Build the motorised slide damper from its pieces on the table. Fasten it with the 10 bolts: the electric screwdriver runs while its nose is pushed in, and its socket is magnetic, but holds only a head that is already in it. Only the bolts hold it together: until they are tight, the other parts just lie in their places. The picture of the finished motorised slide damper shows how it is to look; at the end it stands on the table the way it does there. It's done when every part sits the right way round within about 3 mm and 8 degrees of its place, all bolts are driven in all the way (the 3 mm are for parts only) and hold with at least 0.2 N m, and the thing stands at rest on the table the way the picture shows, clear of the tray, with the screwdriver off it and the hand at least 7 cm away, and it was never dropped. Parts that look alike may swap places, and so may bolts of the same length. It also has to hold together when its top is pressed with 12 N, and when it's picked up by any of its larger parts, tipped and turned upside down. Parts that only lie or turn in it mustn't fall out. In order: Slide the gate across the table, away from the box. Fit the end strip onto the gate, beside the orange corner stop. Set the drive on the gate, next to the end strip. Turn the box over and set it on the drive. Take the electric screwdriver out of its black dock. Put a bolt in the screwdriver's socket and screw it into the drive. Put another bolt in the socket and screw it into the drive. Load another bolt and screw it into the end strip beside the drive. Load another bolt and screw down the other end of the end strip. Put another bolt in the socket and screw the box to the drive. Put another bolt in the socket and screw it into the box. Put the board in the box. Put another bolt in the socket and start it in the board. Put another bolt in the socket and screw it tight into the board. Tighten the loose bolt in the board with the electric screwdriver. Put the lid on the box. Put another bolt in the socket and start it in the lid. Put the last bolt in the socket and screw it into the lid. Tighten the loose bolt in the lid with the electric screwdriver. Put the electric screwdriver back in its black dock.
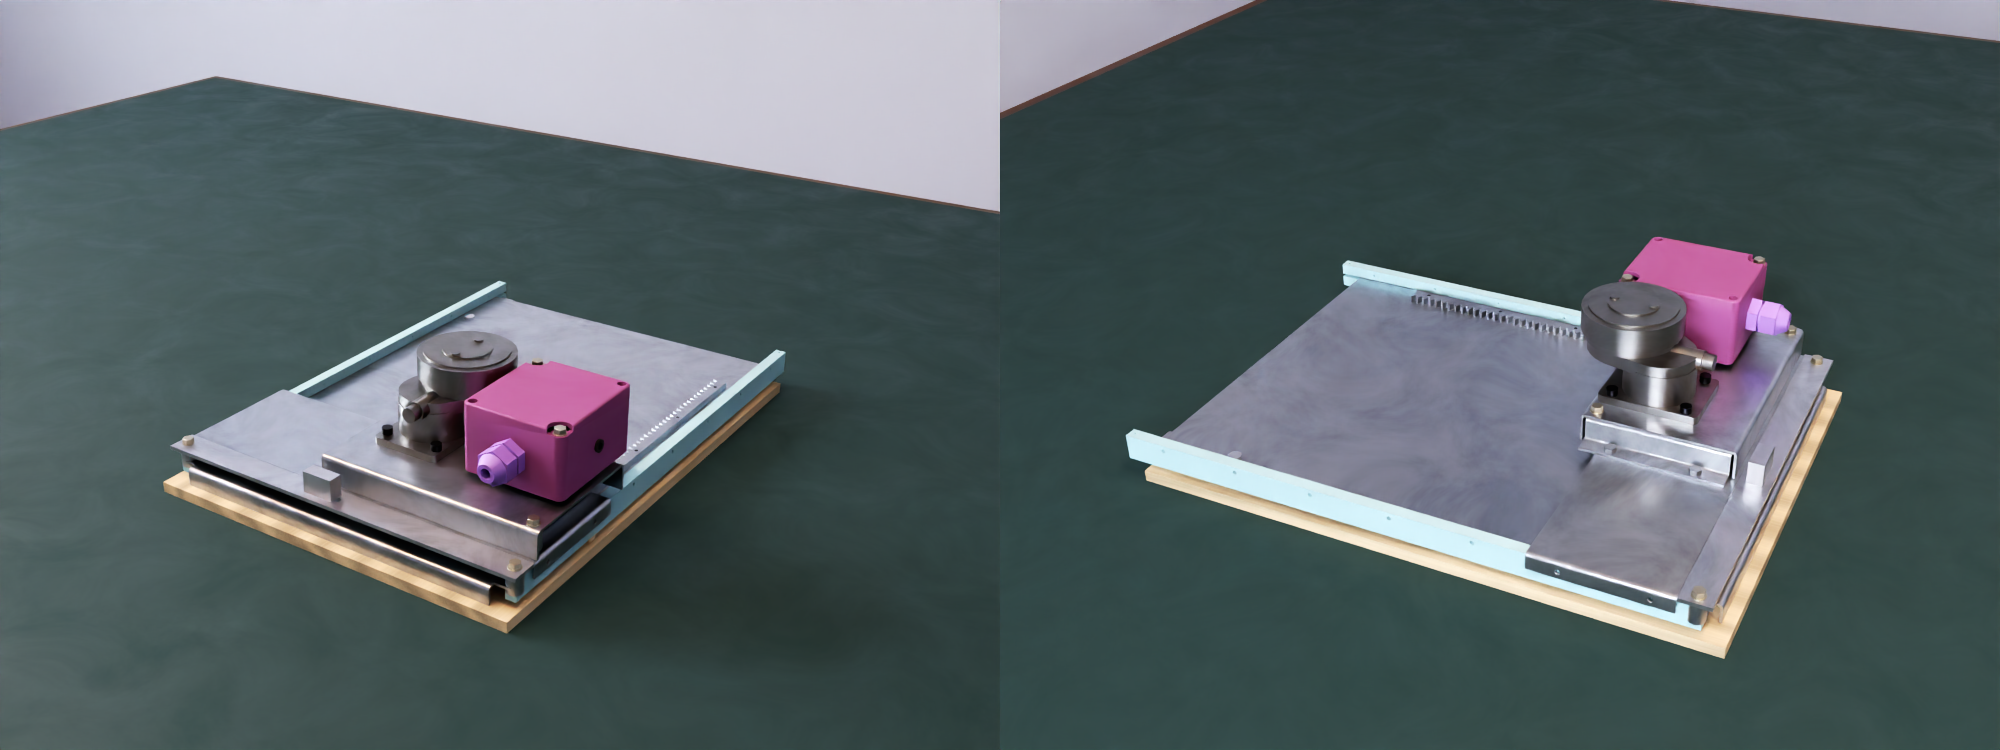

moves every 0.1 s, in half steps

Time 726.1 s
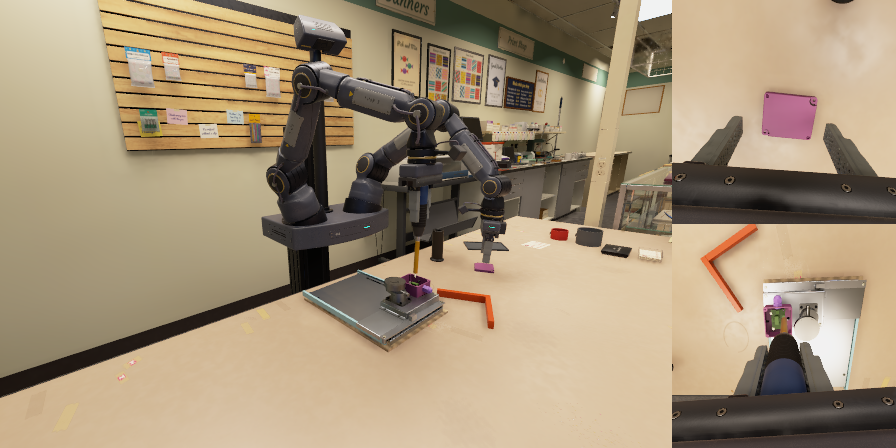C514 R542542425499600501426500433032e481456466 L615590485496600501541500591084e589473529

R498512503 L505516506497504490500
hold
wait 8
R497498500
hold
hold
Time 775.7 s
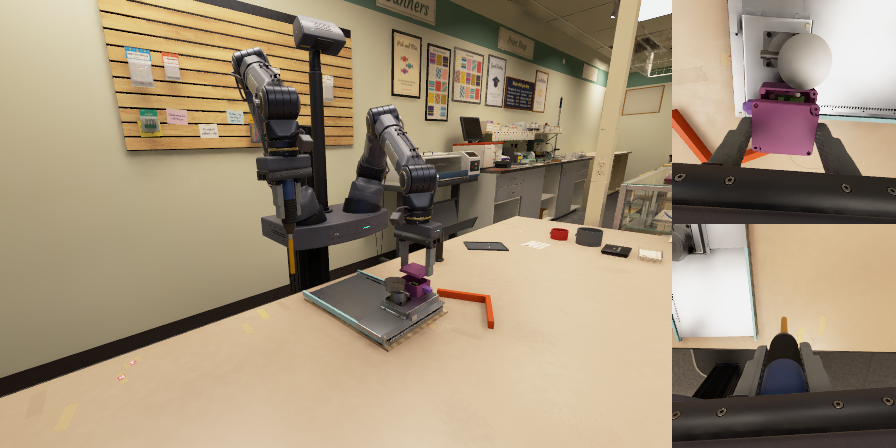C514 R466534416501600500426501432032e439442483 L543577431502600501438500579065e532480499

R484494501 L498512503
R496496502 L500502503500500500500
hold
hold
hold
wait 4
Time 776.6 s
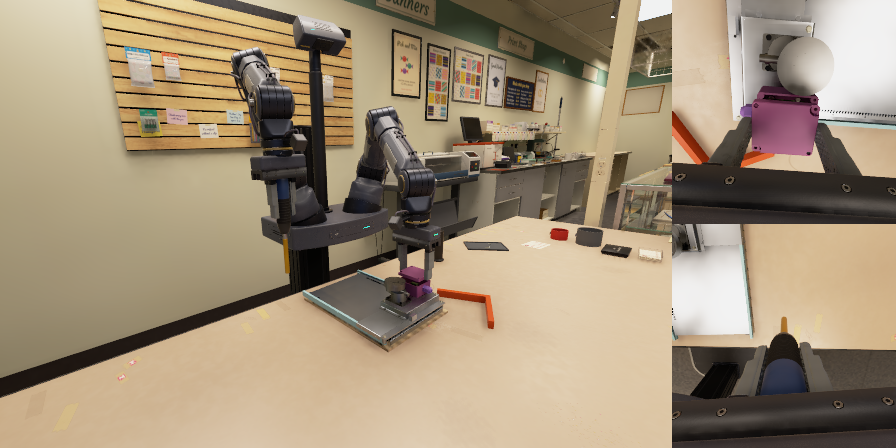C514 R464534416501600500426501432032e438442483 L543579431502600501438500578065e532481499

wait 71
L500500503
L499504502
L496508502499500502500
L496508502
L496506502498498503500
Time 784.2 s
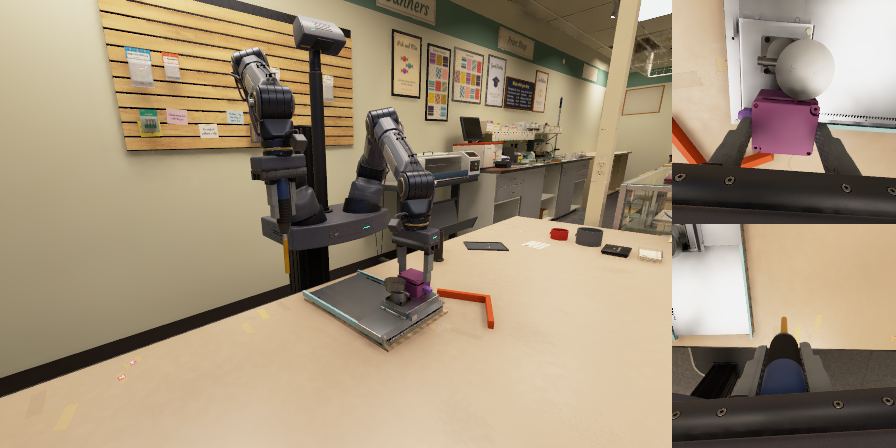C514 R464534416501600500426501432032e438442483 L542581431501600501438500578065e532481498

L496504502
hold
L499502504
L500502503
L500502503
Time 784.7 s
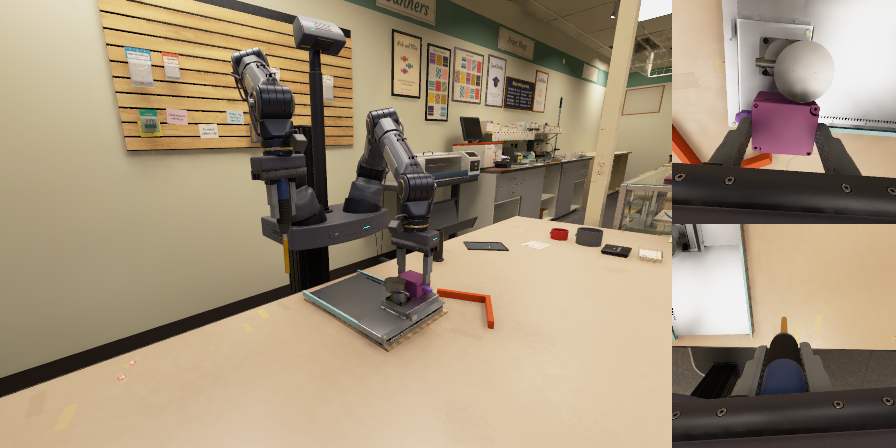C514 R464534416501600500426501432032e438442483 L542582431500600500437500578065e532482498

L500502503
hold
L499500502
L498500503
L499502504
L500498503
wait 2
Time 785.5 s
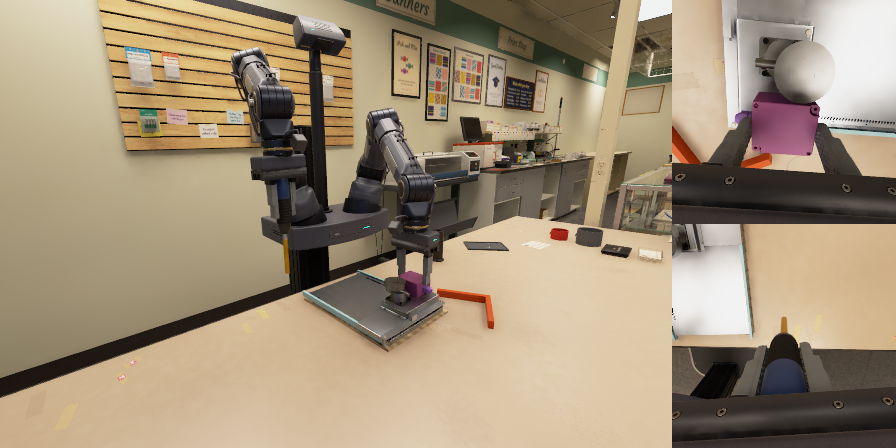C514 R464534416501600500426501432032e438442483 L541582431500600500437500578065e532482498

hold
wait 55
L499498504500500500514
hold
hold
hold
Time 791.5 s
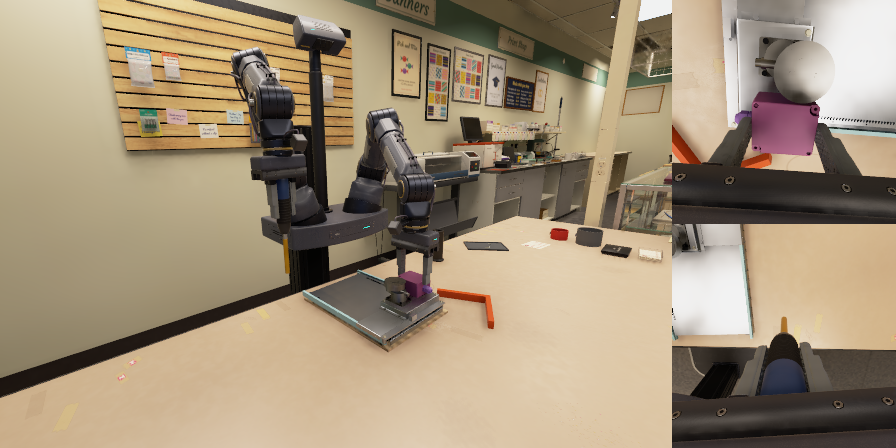C514 R464534416501600500426501432032e438442483 L541582431500600500437500578065e532482498

hold
hold
L500492503
L499476502
L499464502
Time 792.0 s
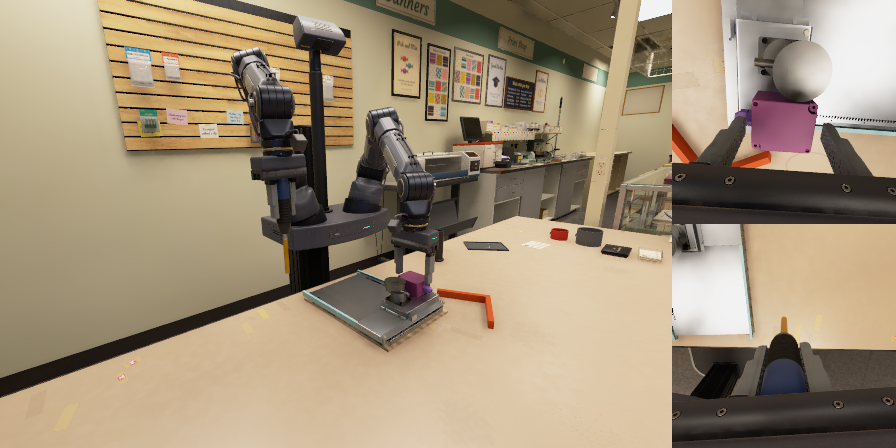C514 R464534416501600500426501432032e438442483 L541580432500600500437500578079e532481499

L500462500
L500472503
L500486503
hold
L500498503
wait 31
L500498503500500500460
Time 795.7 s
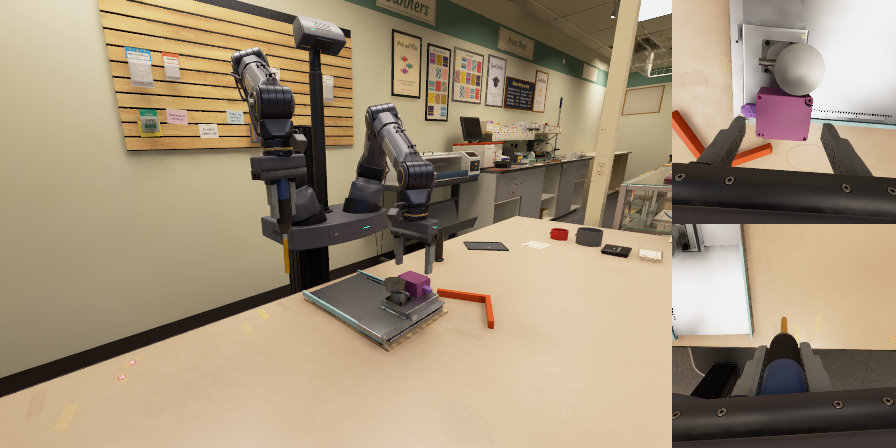C514 R464534416501600500426501432032e438442483 L541575431500600500437500578079e532478500

L513498509501498498460
L530500519505494496460
L556502535509490491500
L578502549514486488460
L596500554516484484460
